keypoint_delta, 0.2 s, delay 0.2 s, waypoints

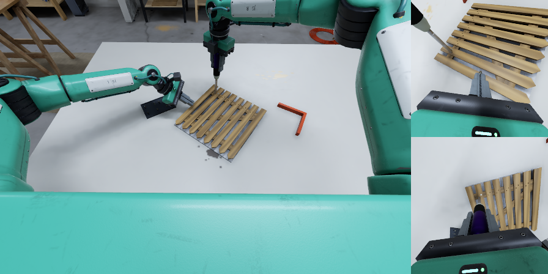R 49 423 600, 1 100 0, 76 0 -65, 29. L -67 546 513, 68 73 5, -27 32 -91, 2. Base. Camera 600, 0 86 52, 100 0 0

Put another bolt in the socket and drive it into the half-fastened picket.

R500500501522500479478500517 L541505492511490503498502498 B500500501
